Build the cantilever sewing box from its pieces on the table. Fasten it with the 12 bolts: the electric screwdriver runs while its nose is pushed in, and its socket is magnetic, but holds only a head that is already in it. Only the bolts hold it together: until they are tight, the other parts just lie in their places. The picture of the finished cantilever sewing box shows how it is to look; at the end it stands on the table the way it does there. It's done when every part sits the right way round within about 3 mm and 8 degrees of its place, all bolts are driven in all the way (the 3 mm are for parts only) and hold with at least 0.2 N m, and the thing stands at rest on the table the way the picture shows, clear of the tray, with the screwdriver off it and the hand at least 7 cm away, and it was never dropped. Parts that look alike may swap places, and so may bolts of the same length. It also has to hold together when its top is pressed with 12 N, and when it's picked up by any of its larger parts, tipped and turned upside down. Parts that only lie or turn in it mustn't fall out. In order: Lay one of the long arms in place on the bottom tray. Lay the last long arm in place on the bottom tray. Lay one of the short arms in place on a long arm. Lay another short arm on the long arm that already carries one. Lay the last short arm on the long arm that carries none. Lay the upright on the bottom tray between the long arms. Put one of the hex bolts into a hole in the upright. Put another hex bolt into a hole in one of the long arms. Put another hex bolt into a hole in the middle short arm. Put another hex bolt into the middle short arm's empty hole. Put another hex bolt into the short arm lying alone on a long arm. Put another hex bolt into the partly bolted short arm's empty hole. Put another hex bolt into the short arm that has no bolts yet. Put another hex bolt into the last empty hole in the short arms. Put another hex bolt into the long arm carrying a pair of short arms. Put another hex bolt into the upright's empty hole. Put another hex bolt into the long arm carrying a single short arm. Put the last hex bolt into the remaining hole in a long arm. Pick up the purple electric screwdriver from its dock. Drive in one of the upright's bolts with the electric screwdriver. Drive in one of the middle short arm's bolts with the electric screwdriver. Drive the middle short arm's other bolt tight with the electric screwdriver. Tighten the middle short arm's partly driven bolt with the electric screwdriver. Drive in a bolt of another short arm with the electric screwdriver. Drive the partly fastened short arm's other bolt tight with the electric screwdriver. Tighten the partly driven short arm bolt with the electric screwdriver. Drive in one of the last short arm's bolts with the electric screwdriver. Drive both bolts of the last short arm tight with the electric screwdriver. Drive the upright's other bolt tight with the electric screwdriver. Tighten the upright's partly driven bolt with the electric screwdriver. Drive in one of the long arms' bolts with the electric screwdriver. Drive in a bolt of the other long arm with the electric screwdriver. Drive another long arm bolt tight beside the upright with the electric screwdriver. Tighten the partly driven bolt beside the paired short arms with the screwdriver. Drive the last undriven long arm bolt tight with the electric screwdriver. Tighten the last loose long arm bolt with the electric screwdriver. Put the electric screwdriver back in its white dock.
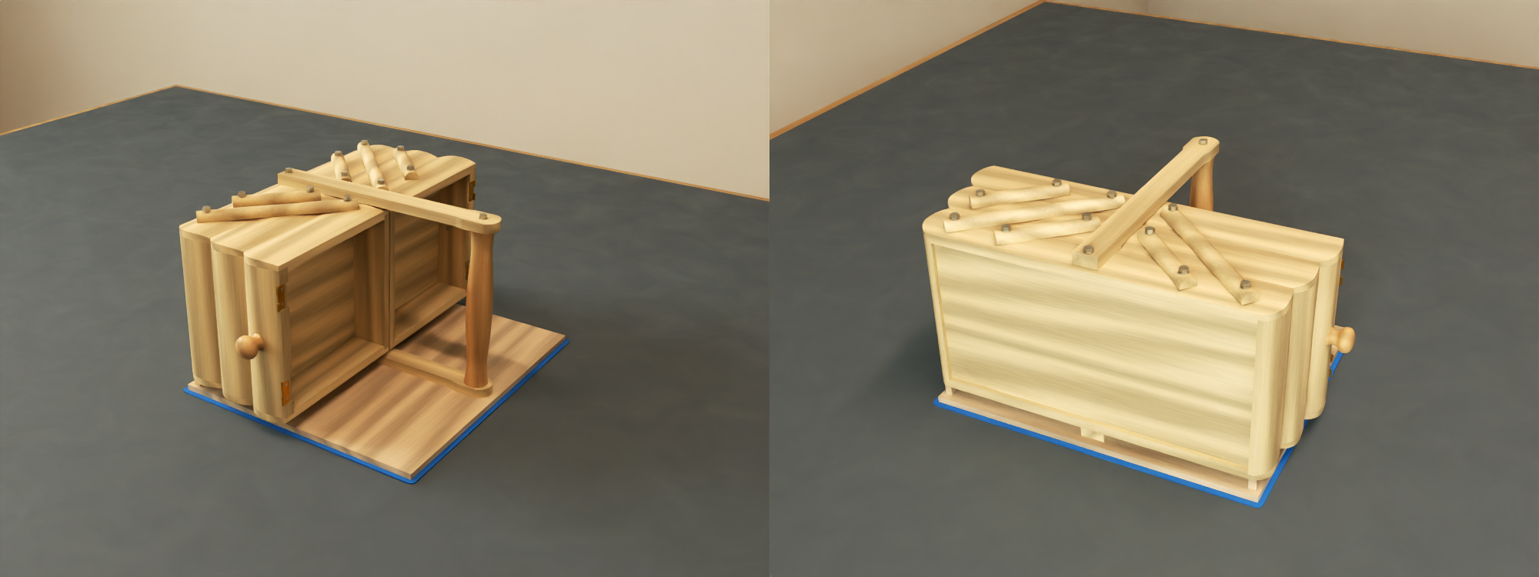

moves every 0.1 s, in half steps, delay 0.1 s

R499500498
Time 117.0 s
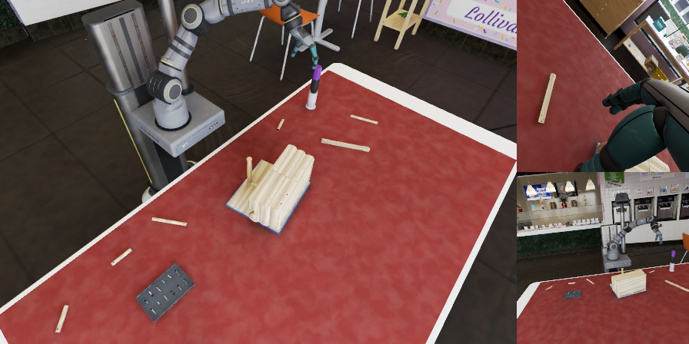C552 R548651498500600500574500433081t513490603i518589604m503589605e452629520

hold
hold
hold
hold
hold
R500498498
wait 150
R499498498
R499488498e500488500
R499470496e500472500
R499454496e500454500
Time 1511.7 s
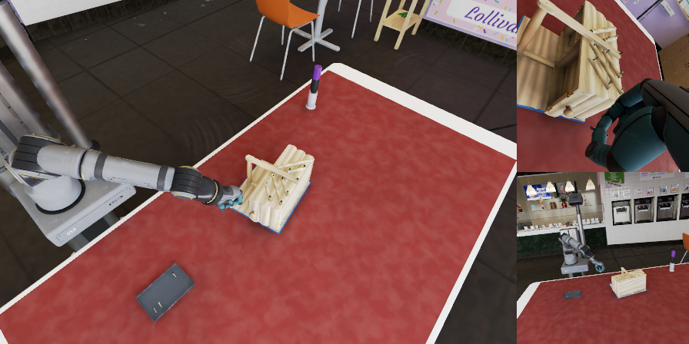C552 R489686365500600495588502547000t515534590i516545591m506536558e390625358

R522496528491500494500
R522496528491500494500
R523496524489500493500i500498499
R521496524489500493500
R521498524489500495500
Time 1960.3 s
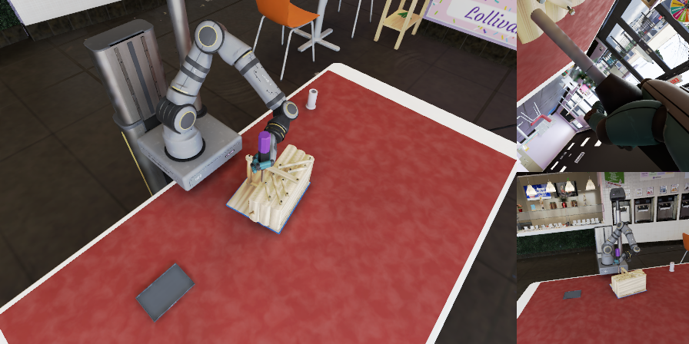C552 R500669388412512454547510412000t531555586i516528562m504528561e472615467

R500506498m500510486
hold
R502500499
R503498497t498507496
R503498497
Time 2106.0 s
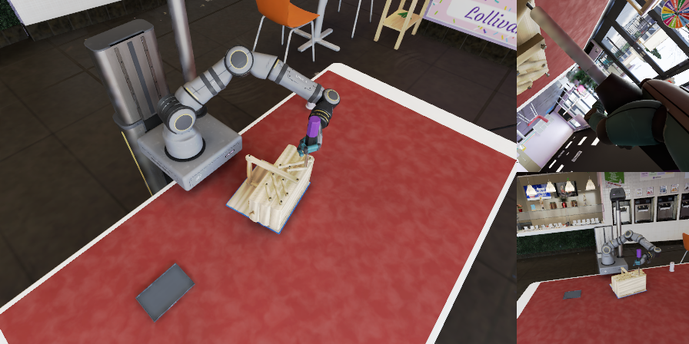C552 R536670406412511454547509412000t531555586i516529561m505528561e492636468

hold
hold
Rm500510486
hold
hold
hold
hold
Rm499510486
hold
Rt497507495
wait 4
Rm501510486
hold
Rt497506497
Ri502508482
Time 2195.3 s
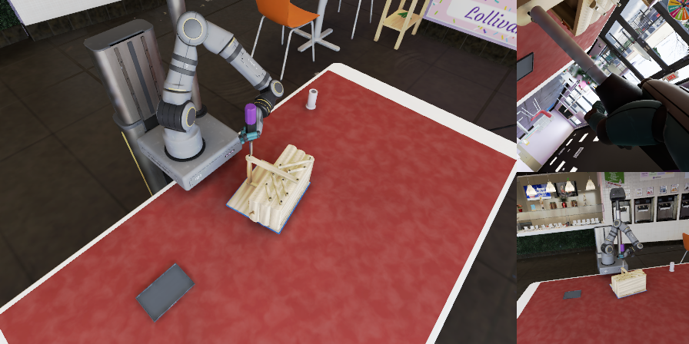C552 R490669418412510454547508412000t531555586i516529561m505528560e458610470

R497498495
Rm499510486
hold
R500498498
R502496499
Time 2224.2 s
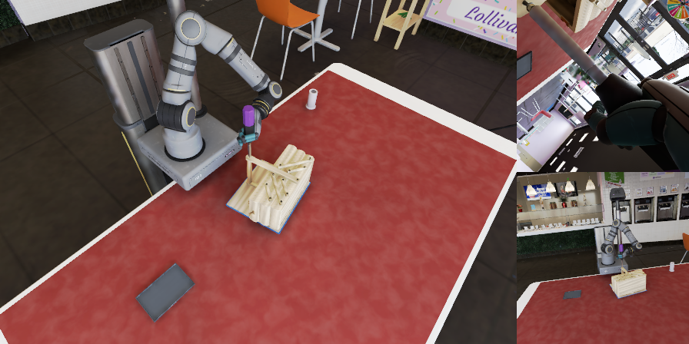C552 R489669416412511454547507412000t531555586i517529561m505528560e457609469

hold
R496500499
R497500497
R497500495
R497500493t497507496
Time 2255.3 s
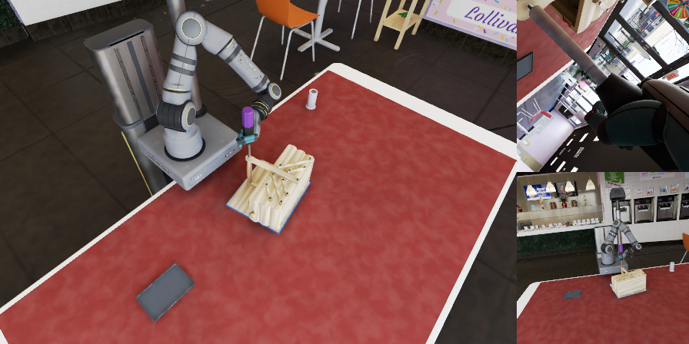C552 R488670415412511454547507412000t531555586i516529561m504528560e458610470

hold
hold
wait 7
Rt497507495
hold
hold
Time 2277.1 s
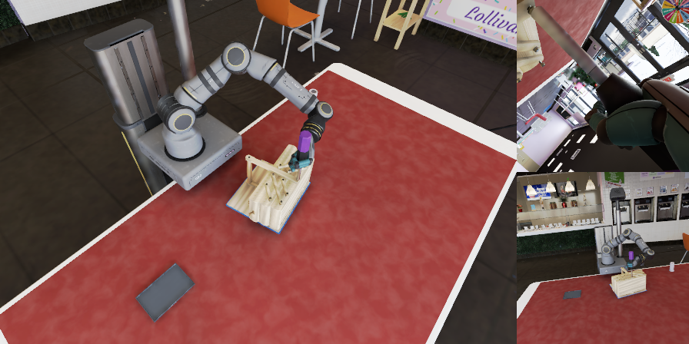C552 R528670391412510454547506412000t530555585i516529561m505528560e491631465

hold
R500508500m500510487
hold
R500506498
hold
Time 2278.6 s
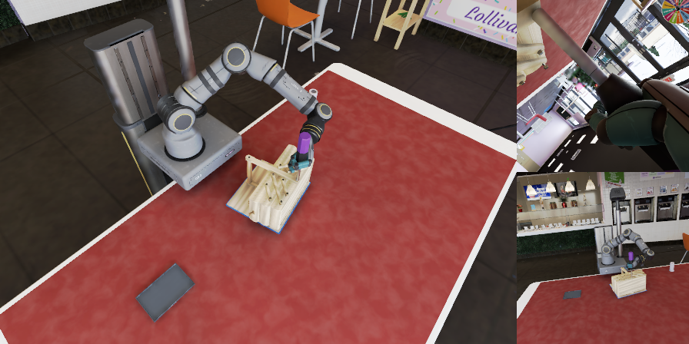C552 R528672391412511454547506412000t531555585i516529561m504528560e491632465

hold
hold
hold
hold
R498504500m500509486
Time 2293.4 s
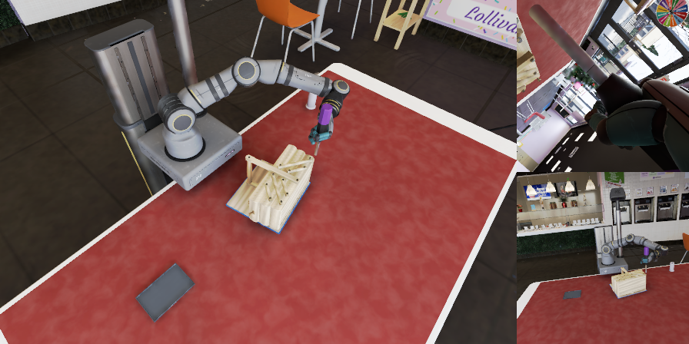C552 R544667415412509454547506412000t530555585i516529561m505528560e497644466

R480502489i502508482
R489504493
R495504497
R498504500
R500504500
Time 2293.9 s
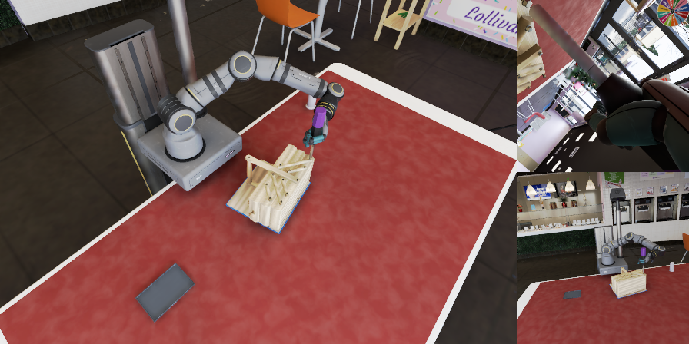C552 R541668414412509454547506412000t530555585i516529561m505528560e494640468

hold
R499502498
hold
hold
R498500500
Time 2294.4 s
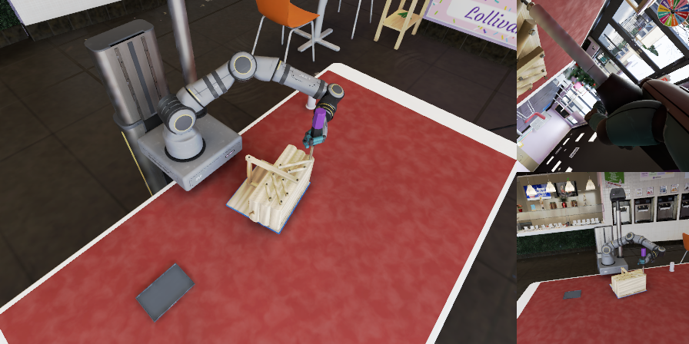C552 R541669414412509454547506412000t530555585i516529561m505528560e494641468

R498500500502500500500
R498500501
hold
Rt498506497
hold
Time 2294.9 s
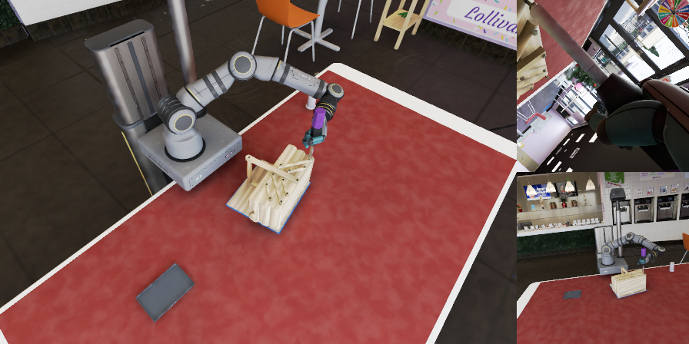C552 R540669414412509454547507412000t530555585i516529561m505528560e494641469

hold
hold
hold
hold
Rt498506496
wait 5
R498498500
hold
R496496499
R497494497t498506496
R499494498
R500492498
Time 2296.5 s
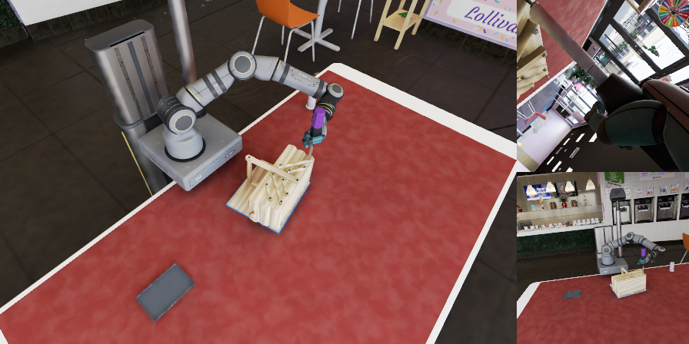C552 R540669414412509454547507412000t531555586i516529561m505528560e494640469

hold
R499494498
hold
hold
hold
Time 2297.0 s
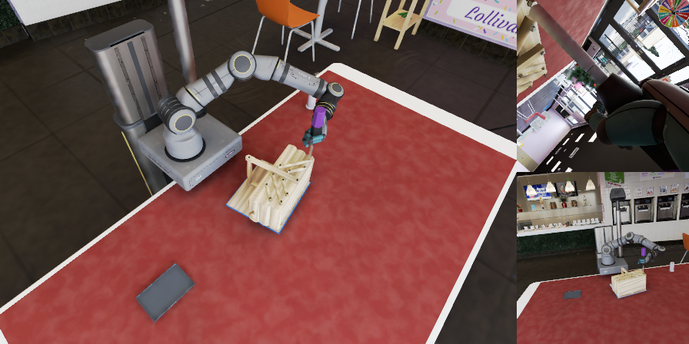C552 R540668414412509454547507412000t531555585i516529561m505528560e494640469

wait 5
Rt497506497
hold
R506494501
R517488506
R530488511500500498500
R539492516
R538496515
R532498514
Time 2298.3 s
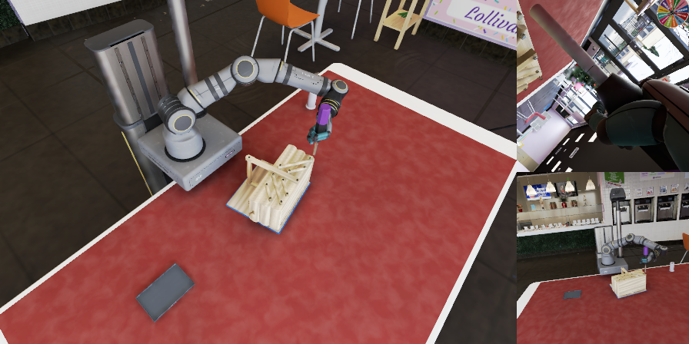C552 R545666416412509454547507412000t531555586i516529561m505528560e497644466

R519498507
hold
hold
R498498500
hold
hold
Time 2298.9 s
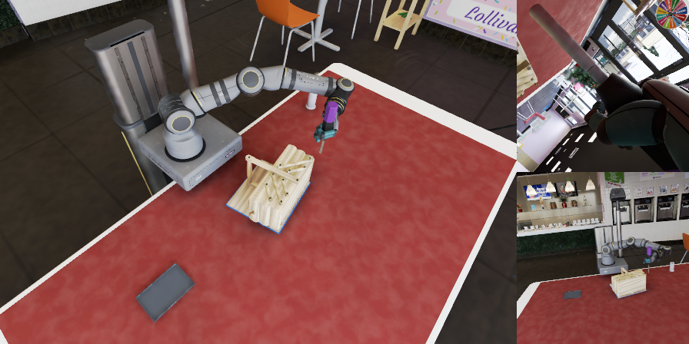C552 R550667418412509454547507412000t531555586i516529561m505528560e500650462

Rt498507496
hold
hold
hold
Ri501508482
hold
hold
hold
hold
Rt498507495
hold
hold
hold
hold
hold
Rt497506496i502508482
hold
hold
hold
hold
hold
hold
hold
Rt498506497
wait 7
R491498494
R478498489
R465498482
R458500480
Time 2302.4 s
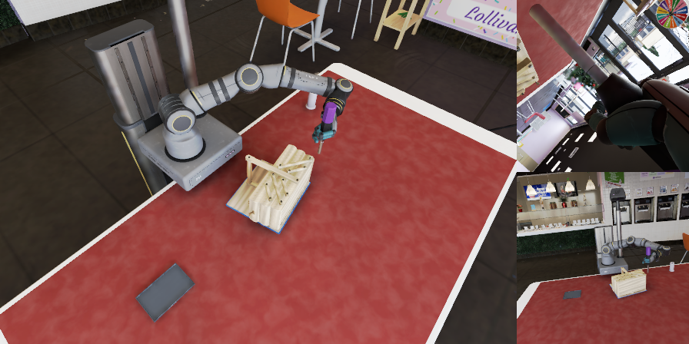C552 R547667417412509454546507412000t531555586i516529561m505528560e499648464

R461502481
R470504487
R481504491
R491504494
R497504497
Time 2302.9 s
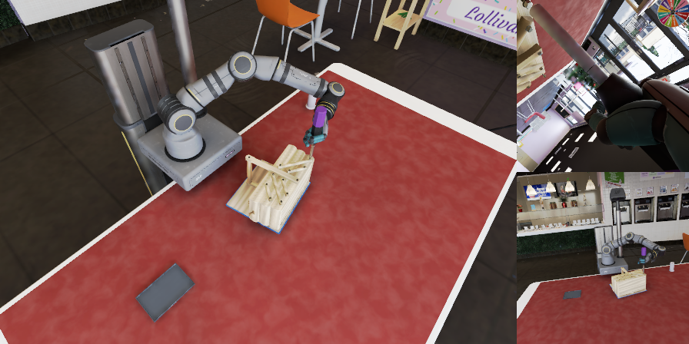C552 R541668414412509454547507412000t531555586i516529561m505528560e494640468

R499504498
hold
R499502498
hold
R498502500
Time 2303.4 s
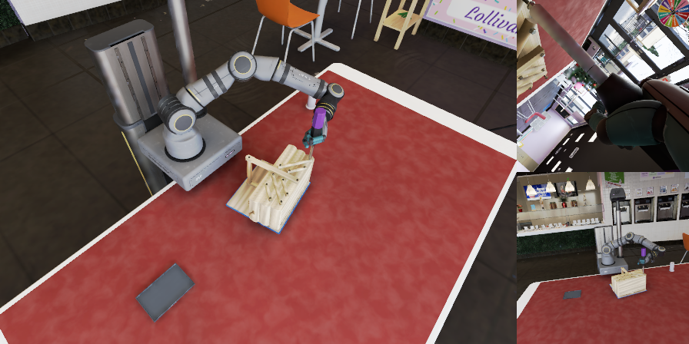C552 R540669414412509454547507412000t531555586i516529561m505528560e494640468

hold
hold
hold
R499498498
Ri501508482
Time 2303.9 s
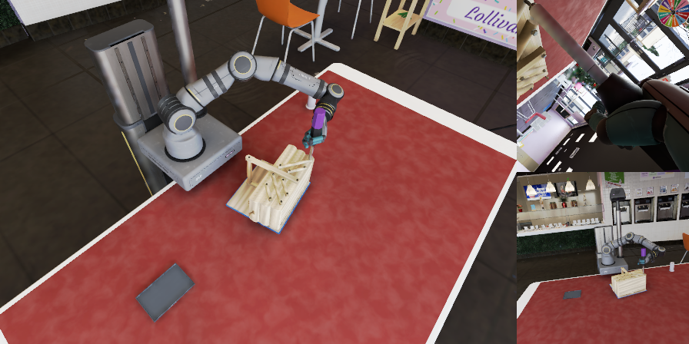C552 R540669414412509454547507412000t531555586i516529561m505528560e494640468

hold
R498498500
hold
hold
hold
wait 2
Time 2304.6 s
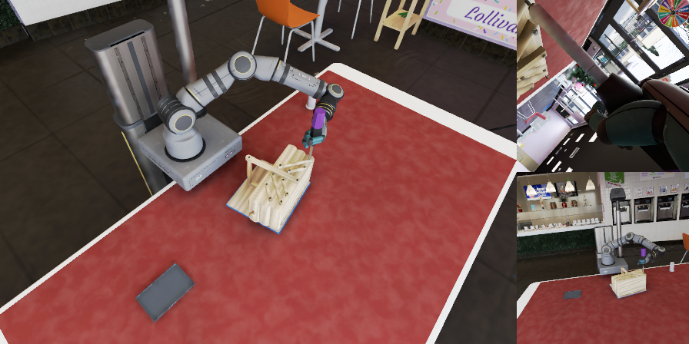C552 R540669414412509454547507412000t531555586i516529561m505528560e494640469

R499498498
hold
Rt497506496
hold
hold
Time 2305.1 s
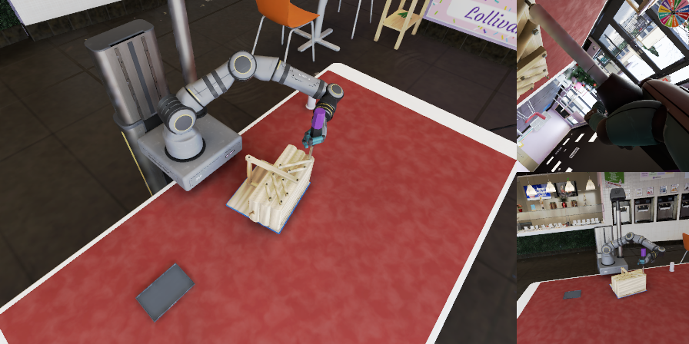C552 R540669414412509454547507412000t531555586i516529561m505528560e494640469

Ri502508482
R498500500
R498502500
hold
hold
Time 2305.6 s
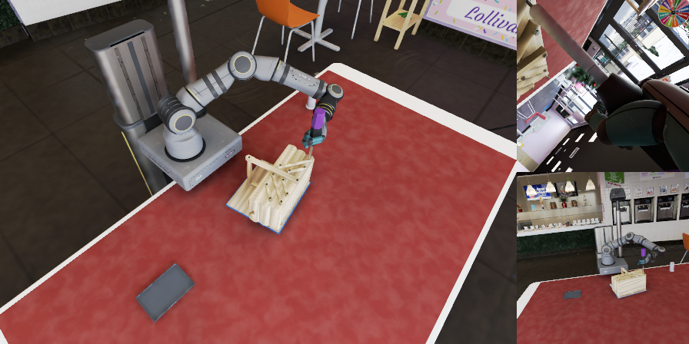C552 R540669414412509454547507412000t530555585i516529561m505528560e494640469

hold
hold
hold
hold
hold
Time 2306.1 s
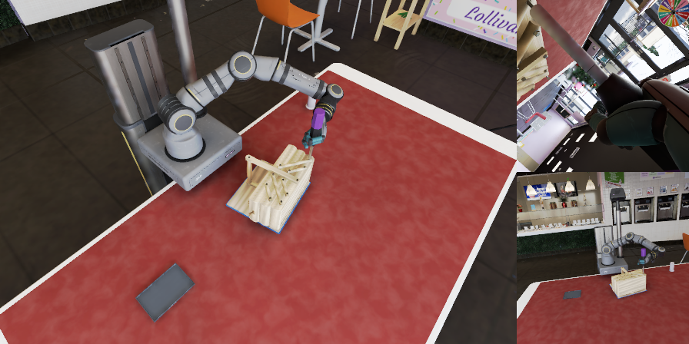C552 R540670414412509454547507412000t530555585i516529561m505528560e494640469

hold
Rt498506497
hold
hold
hold
hold
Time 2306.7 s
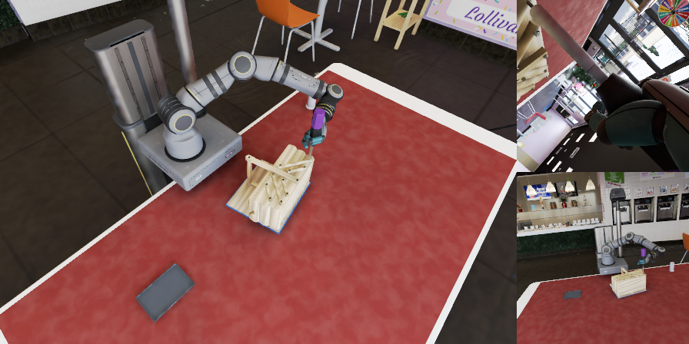C552 R540670414412509454547507412000t531555586i516529561m505528560e494640469

hold
hold
hold
Rt498506496
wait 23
Ri502508483
hold
hold
hold
hold
hold
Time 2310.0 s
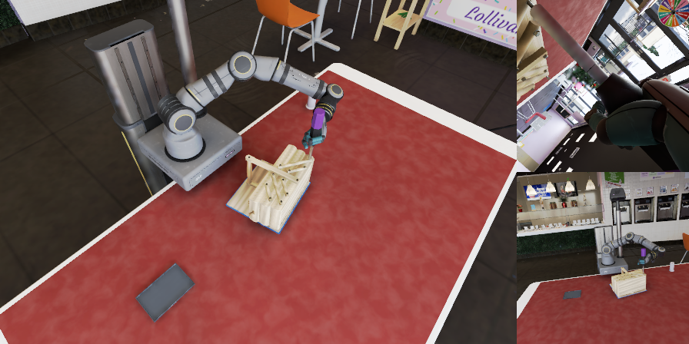C552 R540670414412509454547507412000t531555586i516529561m505528560e494640469

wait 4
R500500498
R499504498
R499506498
R497508497
R499508498
hold
hold
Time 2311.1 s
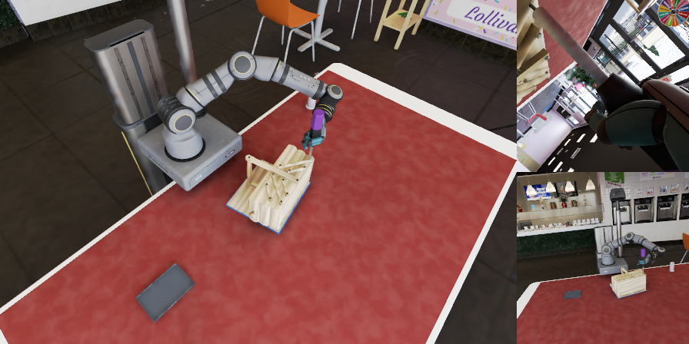C552 R540670414412510454547506412000t531555586i516529561m505528560e494640469

hold
hold
hold
hold
Ri501508482
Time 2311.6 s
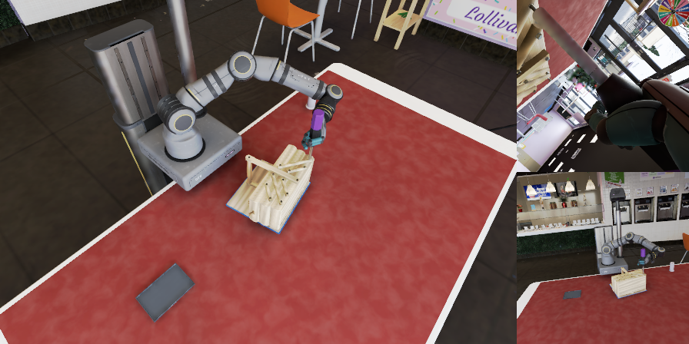C552 R540671414412511454547506412000t531555586i516529561m505528560e494640469

hold
hold
hold
hold
hold
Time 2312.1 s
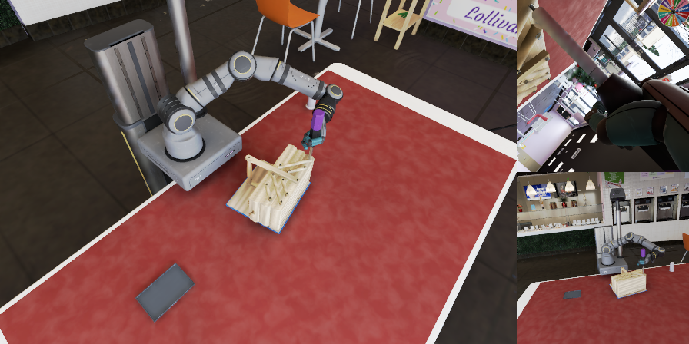C552 R540671414412511454547506412000t531555586i516529561m505528560e494641469

R500500498
R500498498
R500496500
R500496500
R502496500
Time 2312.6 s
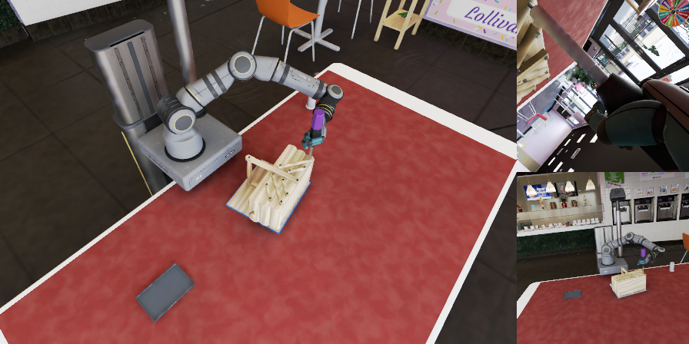C552 R540670414412510454547507412000t531555586i516529561m505528560e494640469

hold
hold
hold
hold
Ri502508483
hold
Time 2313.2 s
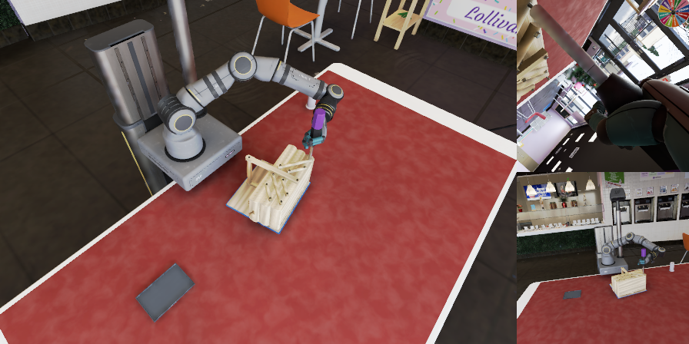C552 R540670414412509454547507412000t531555586i516529561m505528560e494641468

hold
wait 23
Ri502508482
Rm501509486
hold
hold
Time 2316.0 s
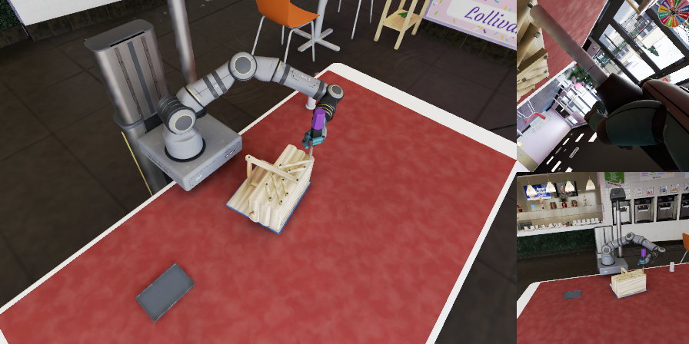C552 R540670414412509454547507412000t531555586i516529561m505528560e494641468

hold
Rm500510487
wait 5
Ri501508482
hold
Rm499510487
hold
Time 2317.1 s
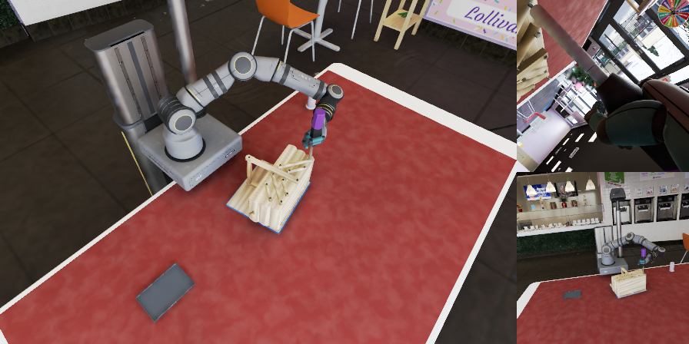C552 R540670414412509454547507412000t531555586i516529561m505528560e494641468

hold
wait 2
Rm500510487
R499500498
R497504497
R497508497
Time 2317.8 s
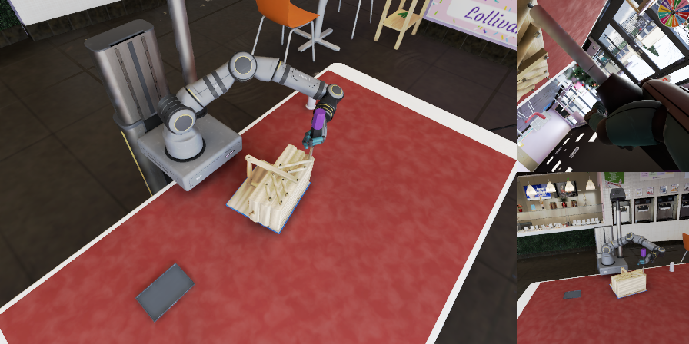C552 R540670414412509454547507412000t531555586i516529561m504528560e494641468

R496510499
R499508498
Rm501510487
hold
hold
